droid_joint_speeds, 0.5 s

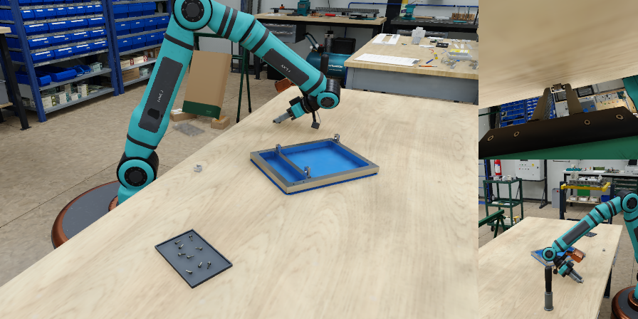R joints -25 18 108 30 101 -150, 515 335 17, -80 16 -57, -21 -98 1, 26. Base. Camera 812 -1023 518, -29 85 -44, 94 33 0

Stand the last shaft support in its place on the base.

[0.00, 0.00, 0.00, 0.00, 0.00, 0.00, 1.00, 0.000, 0.000, 0.000]
